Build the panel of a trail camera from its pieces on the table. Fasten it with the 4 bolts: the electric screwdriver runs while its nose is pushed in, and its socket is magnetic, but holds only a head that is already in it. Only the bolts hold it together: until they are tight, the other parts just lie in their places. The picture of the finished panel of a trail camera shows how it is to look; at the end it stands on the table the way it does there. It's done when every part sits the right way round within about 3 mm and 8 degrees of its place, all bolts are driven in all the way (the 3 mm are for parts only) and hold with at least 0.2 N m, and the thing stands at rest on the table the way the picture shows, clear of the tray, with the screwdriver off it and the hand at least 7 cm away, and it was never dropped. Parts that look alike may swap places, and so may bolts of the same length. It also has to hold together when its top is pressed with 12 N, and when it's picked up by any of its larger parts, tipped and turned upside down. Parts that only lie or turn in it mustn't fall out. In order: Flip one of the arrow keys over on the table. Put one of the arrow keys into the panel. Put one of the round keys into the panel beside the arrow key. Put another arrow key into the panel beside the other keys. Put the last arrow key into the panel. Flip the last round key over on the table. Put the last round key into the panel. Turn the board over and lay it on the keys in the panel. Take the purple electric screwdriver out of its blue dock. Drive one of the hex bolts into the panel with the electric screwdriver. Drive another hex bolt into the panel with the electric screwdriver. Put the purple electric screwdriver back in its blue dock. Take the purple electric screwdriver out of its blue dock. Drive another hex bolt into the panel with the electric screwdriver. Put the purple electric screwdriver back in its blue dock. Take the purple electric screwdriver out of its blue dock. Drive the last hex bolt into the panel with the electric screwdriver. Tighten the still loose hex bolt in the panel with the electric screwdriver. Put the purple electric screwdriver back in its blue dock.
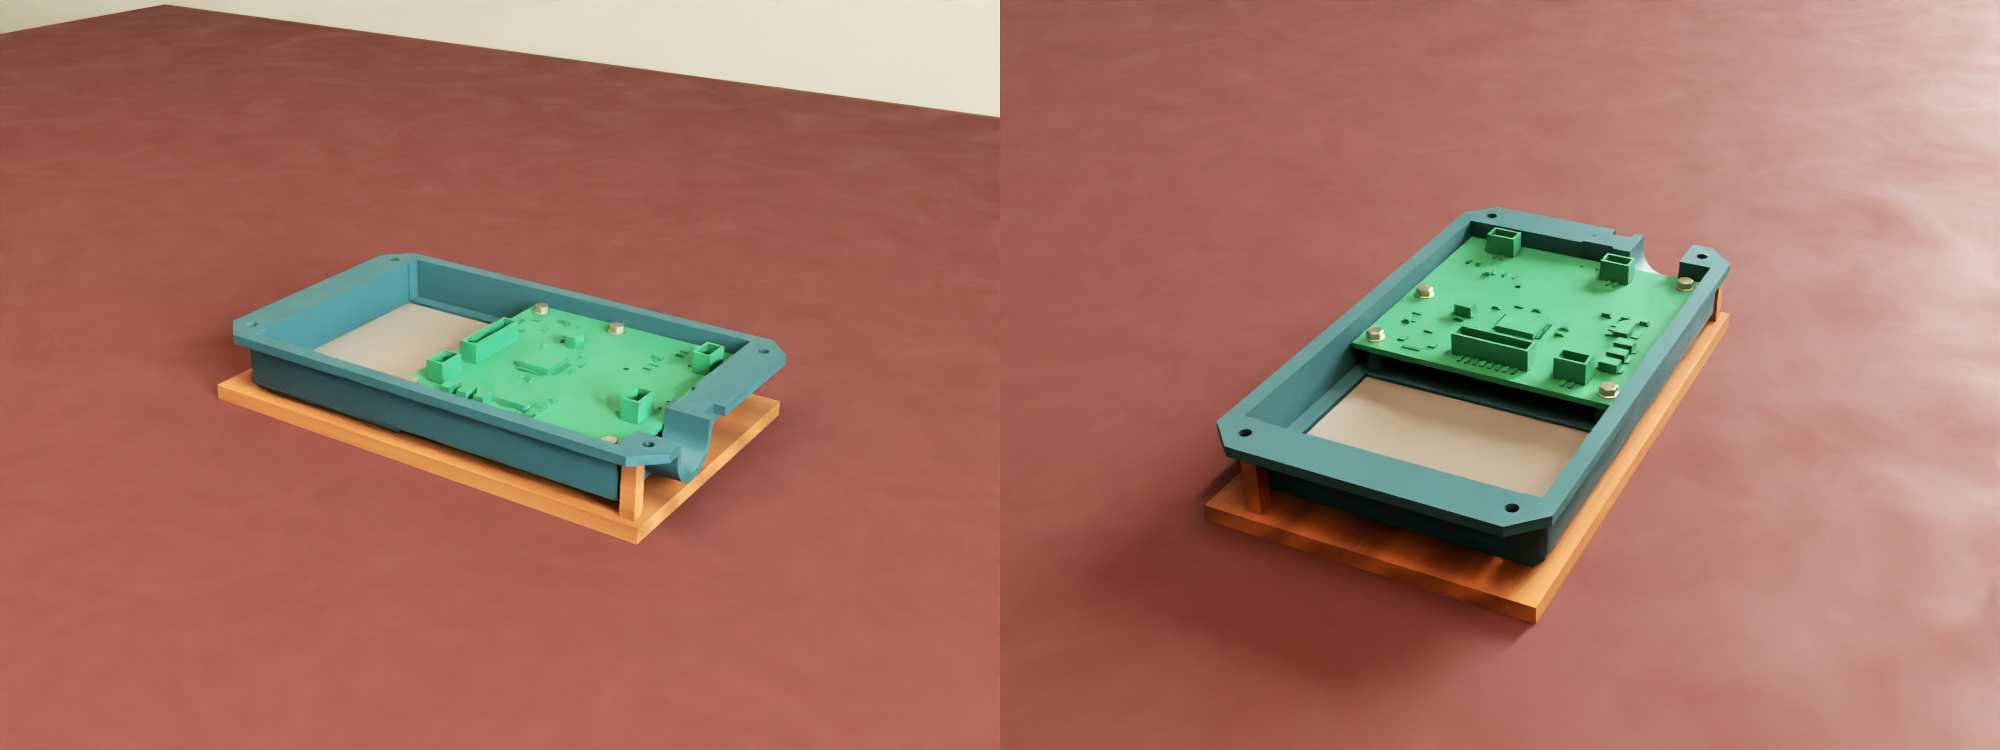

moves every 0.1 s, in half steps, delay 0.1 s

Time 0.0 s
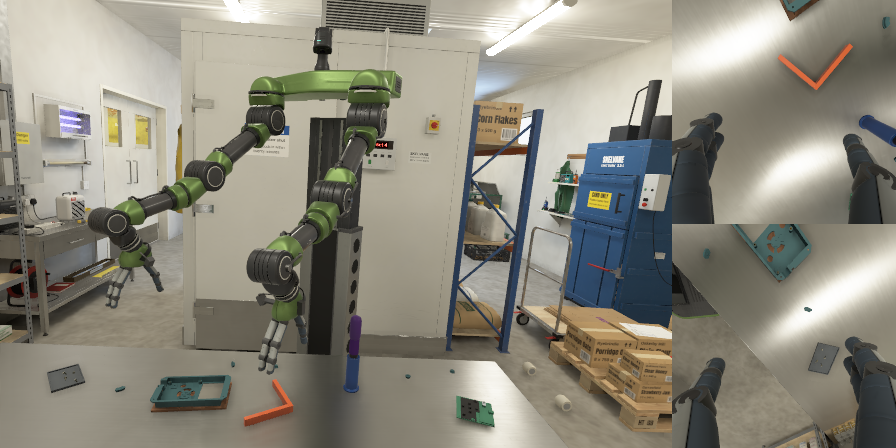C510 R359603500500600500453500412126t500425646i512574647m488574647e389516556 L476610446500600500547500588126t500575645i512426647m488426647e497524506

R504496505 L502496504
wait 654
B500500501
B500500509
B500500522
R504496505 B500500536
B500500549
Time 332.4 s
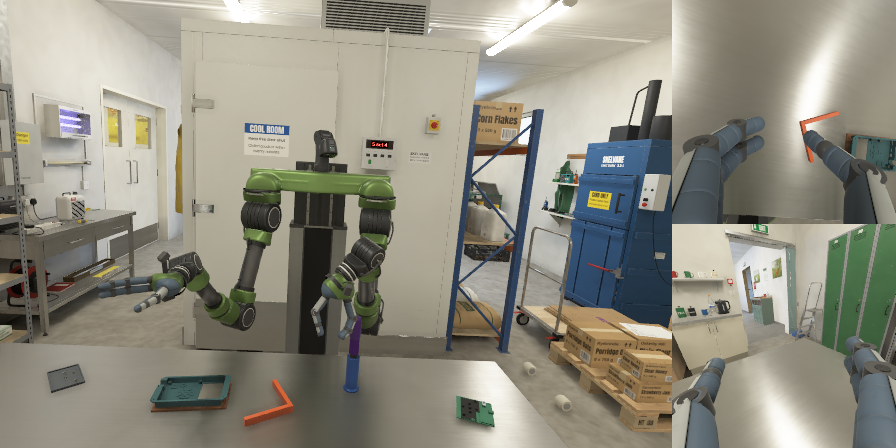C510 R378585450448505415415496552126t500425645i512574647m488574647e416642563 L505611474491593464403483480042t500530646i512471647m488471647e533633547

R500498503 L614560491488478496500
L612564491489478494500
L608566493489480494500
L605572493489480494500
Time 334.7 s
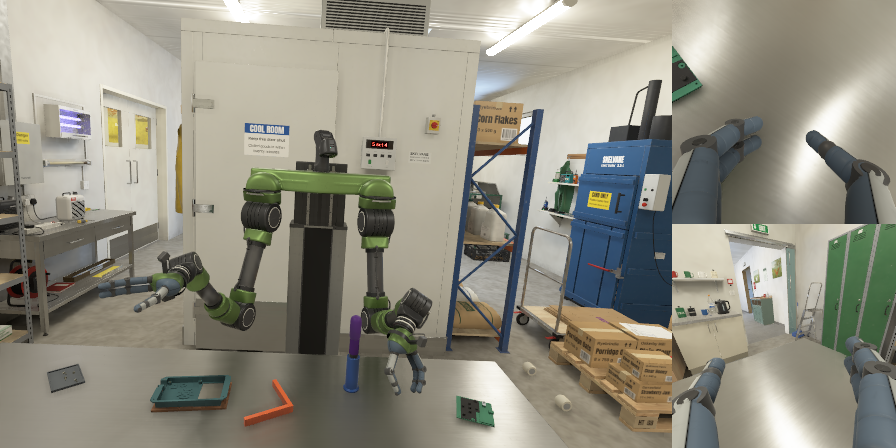C510 R378585450448505415415496552126t500425645i512574647m488574647e416642563 L556645470511587451414483451049t500534646i512468647m488467647e546645576

L596510512524462515500t500504500i500495500m500495500
L608512513528458516500t500511500i500489500m500489500
L614512515531454518500t500504500i500496500m500496500
L617514517532452517500t500511500i500489500m500489500
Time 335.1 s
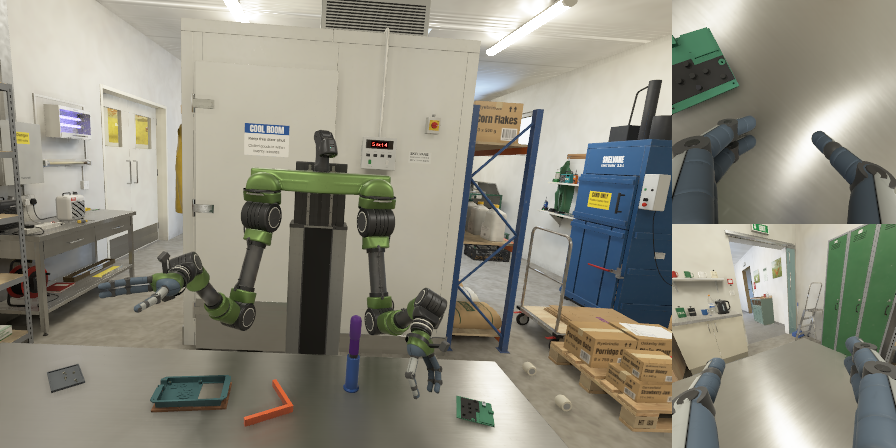C510 R378585450448505415415496552126t500425645i512574647m488574647e416642563 L570647472512593465427484434063t500540646i512460647m488461647e550644572

L620514517532452517500t500504500i500496500m500496500
L617516517532454517500t500511500i500489500m500488500
L612514514528456516500t500505500i500495500m500495500
L599512514525462514500t500512500i500488500m500488500
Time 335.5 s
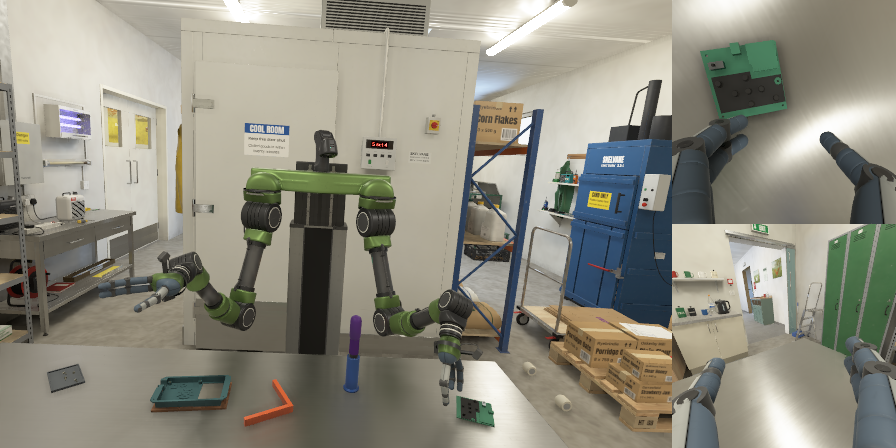C510 R378585450448505415415496552126t500425645i512574647m488574647e416642563 L589650475508599485448491415081t500550646i512452647m488452647e558640564

L584508511520468510500t500505500i500495500m500495500
L561506508516478509500t500512499i500488499m500488499
L541502506511484506500t500510499i500490499m500490499
L520500503
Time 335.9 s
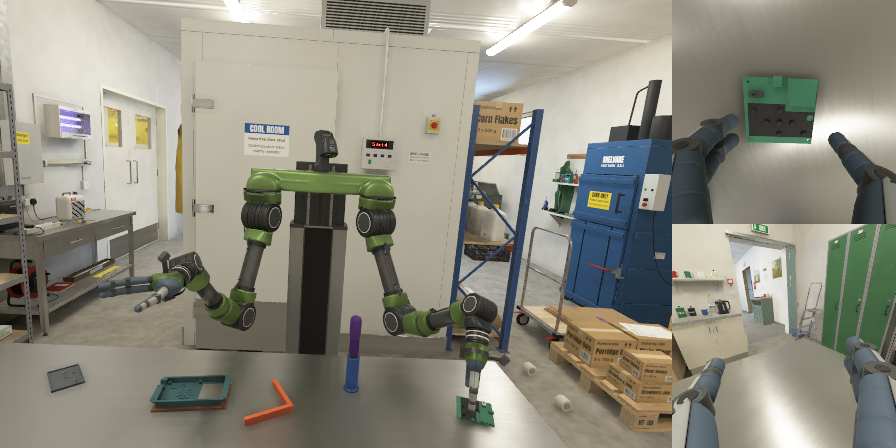C510 R378585450448505415415496552126t500425645i512574647m488574647e416642563 L603652477502600499466500406101t500560646i512441647m488441647e566635559

Lm500496500
Lt500501500
hold
hold
hold
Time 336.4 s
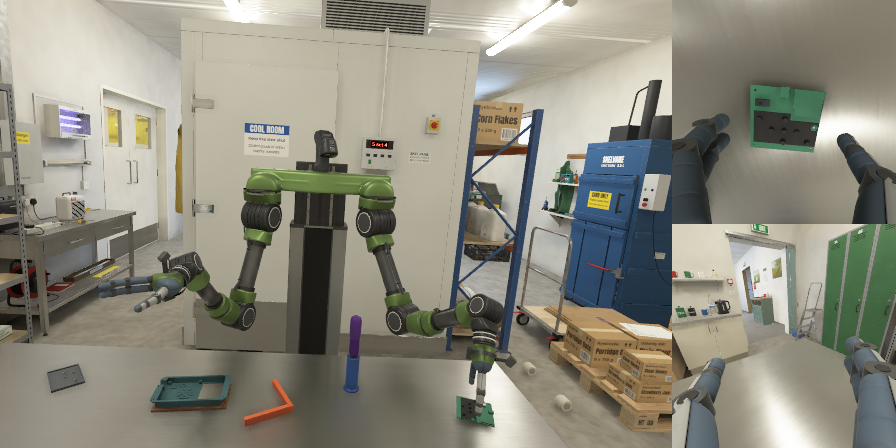C510 R378585450448505415415496552126t500425645i512574647m488574647e416642563 L606652478501600501469502405118t500568645i512433646m488433647e568634558

L500500503
hold
hold
L499498502
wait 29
L499500502m500501500
L499506502
L499516502t500499500i500501500m500502500
L499528502m500501500
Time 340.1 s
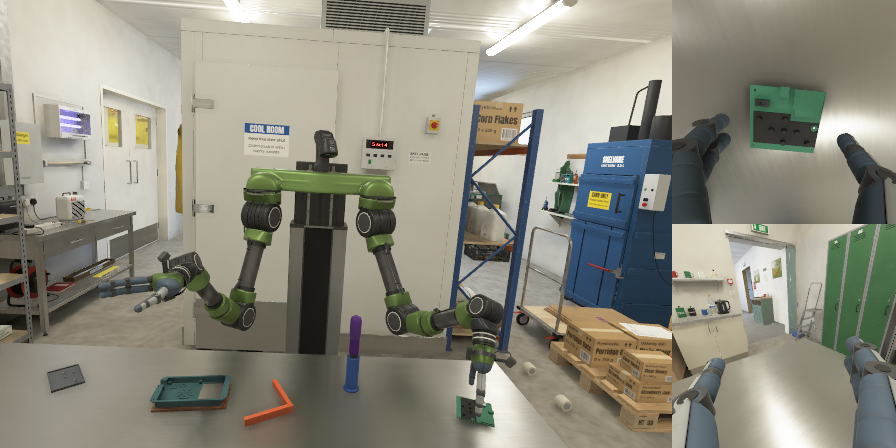C510 R378585450448505415415496552126t500425645i512574647m488574647e416642563 L606653477501600501469502405117t500568645i512433646m488434647e568634558

L499536502t500498500i500502500m500501500
L499540502t500493501i500505501m500505501
L499538502t500488502i500509502m500509502
L499532502t500483502i500513502m500513502
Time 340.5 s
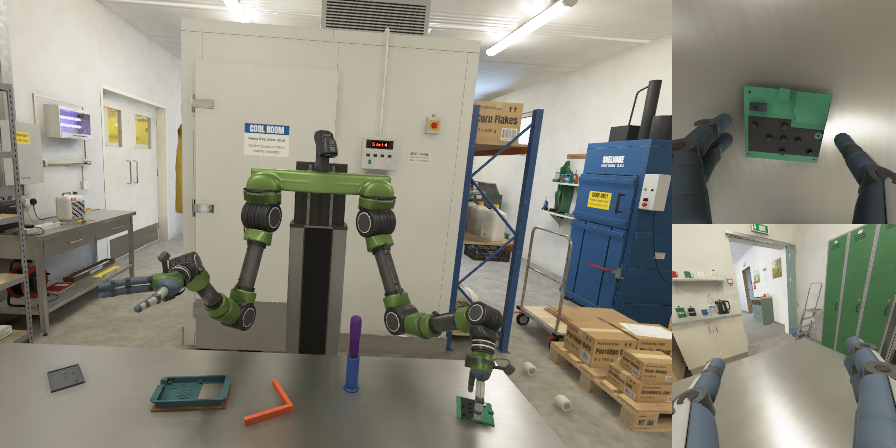C510 R378585450448505415415496552126t500425645i512574647m488574647e416642563 L606659477501600502469502405109t500563646i512437647m488437647e566636559

L499524502t500503499i500499499m500498499
L500516503
L500512503t500510498i500493498m500493498
Lt500504499i500496499m500497499
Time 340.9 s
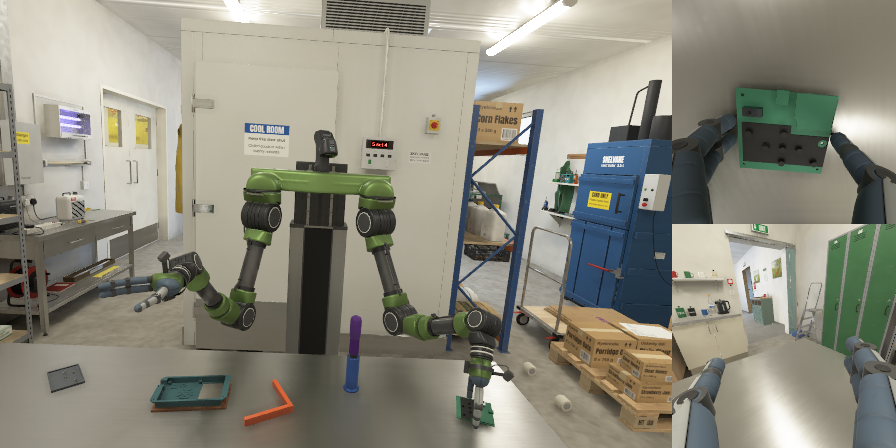C510 R378585450448505415415496552126t500425645i512574647m488574647e416642563 L606663478501600502469502405106t500562646i512439647m488439647e565636561

Li500498500m500499500
hold
hold
Li500501500
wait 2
Lt500500501
Lt500497500i500503500m500502500
Lt500488500i500511500m500511500
Li500513500m500512500
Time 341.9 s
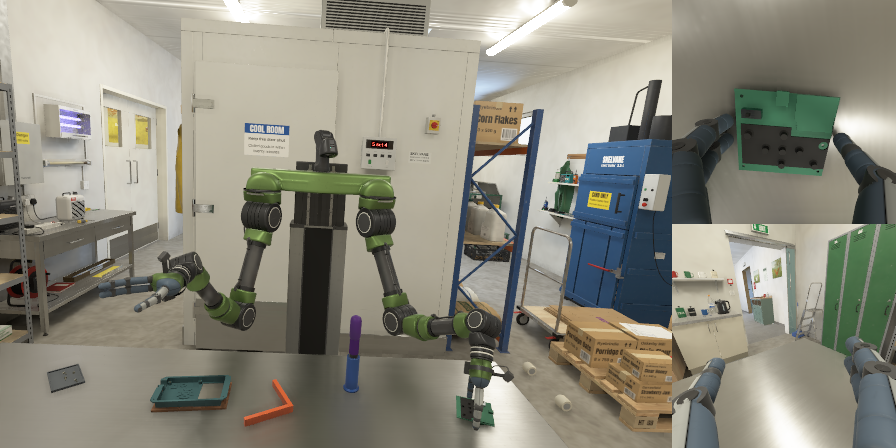C510 R378585450448505415415496552126t500425645i512574647m488574647e416642563 L606663477501600501469501405107t500563645i512439646m488438647e565637561

Lt500488500i500511500m500512500
Lt500498501i500501501m500499501
Lt500494501i500503501m500501501
Lt500492502i500505501m500503501
Lt500492501m500505501
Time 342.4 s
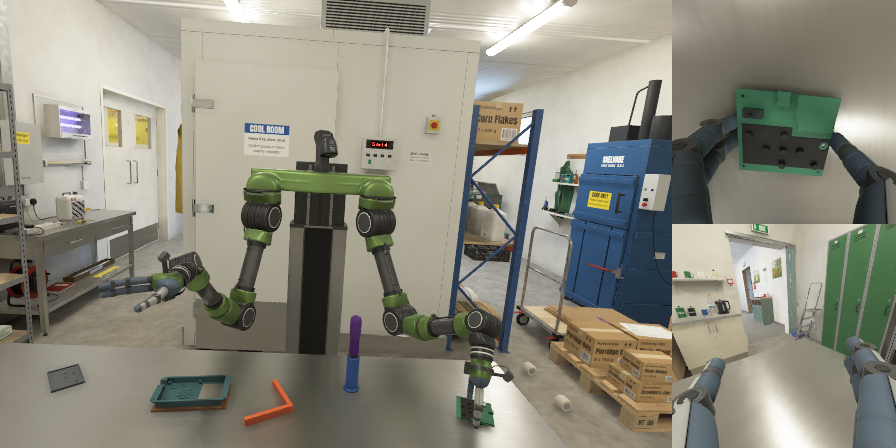C510 R378585450448505415415496552126t500425645i512574647m488574647e416642563 L606663477501600501469501405096t500557646i512444647m488444647e565637561

Lt500491501i500508501m500506501
hold
Lm500506500
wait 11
R506500502502500497500 L500498503
R515502504505498494500 L500494503
R532504504514494485500 L500484503
R548508506522492477500 L499474502
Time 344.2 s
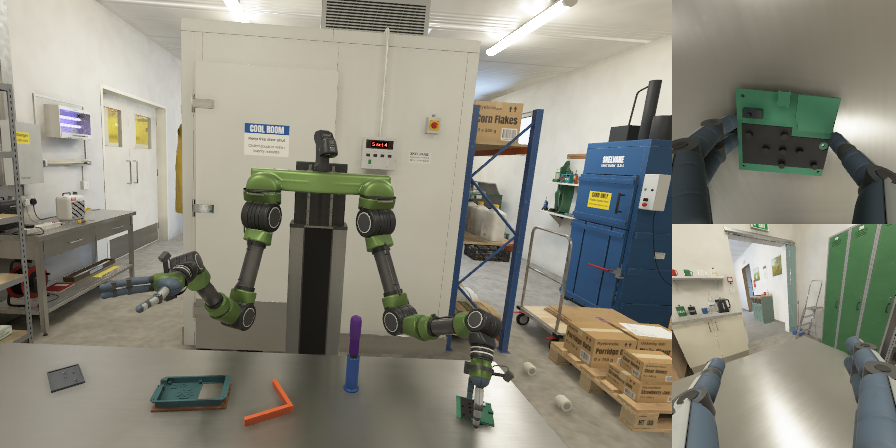C510 R379585450448508415414497552126t500425645i512574647m488574647e416642563 L606663478501600501469501405095t500557646i512444647m488444647e565637561

R570512507532488467500i500499500m500499500 L499464502
R588518509541486458500t500501500m500498500 L497458500497500500500
R603520509549484452500t500504502i500497501m500497501 L490454500493502502500
R609520511551484448500t500508503i500495502m500495502 L483452500489506504500
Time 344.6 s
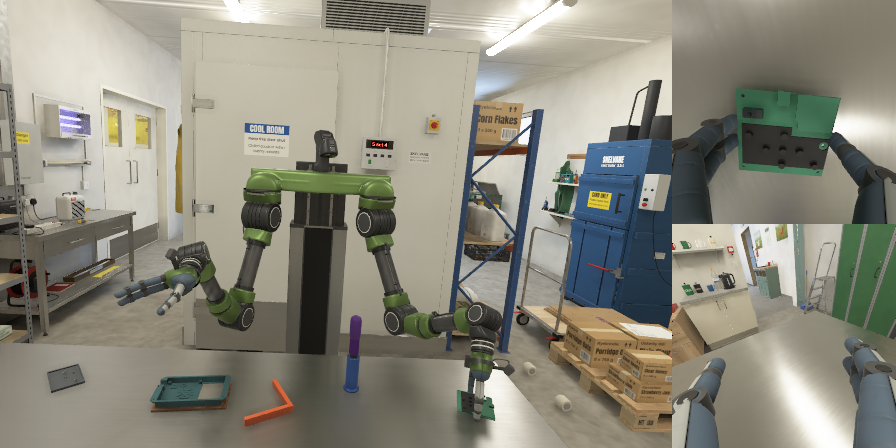C510 R391588451458532415411504546126t500426646i512573647m488572647e416640557 L606657477501600501469501405095t500557646i512444647m488444647e566636560

R612520511552484447500t500512504i500491503m500492503 L469454502484510508500
R612522511555482446500t500511503i500491503m500492503 L456458502477514510500
R610524510555482446500t500512502i500490502m500490502 L440462503470520513500
R608524509555482446500 L429464502464524515500
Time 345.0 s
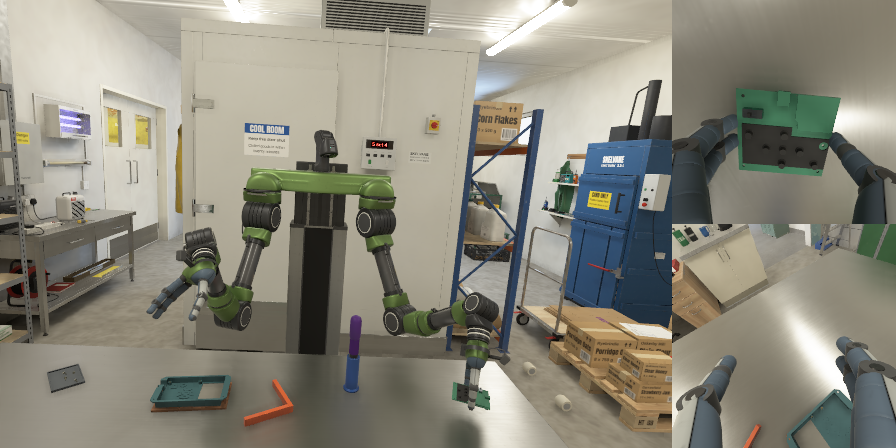C510 R410593452480565427410518541109t500438650i512564650m488565650e417634546 L601650477496600491464490407095t500557646i512444647m488444647e566636561

R610524507554482445500 L422466501461526518500
R610524507554482445500t500485495i500510496m500510496 L420466500458526519500
R611524508554482445500 L418468499457526520500
R608524509554482445500t500488496 L417468498457526520500
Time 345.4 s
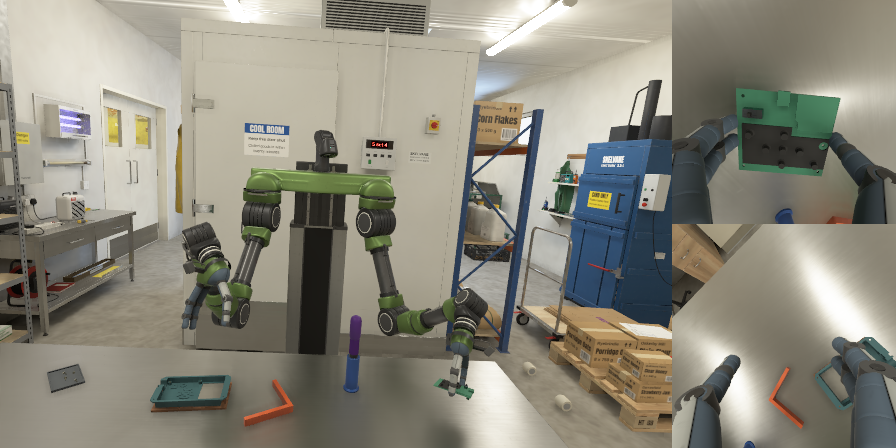C510 R429598454509586450414532540110t500437648i512564649m488564649e418628536 L588645476485594471453467418095t500557646i512444647m488444647e562640567

R607526507554482445500 L418470496457526520500
R605528506554482445500 L421472496457526520500
R608528506554482445500i500499500 L422472497458526519500
R610530507554482445500t500501500m500499500 L422472497458526519500
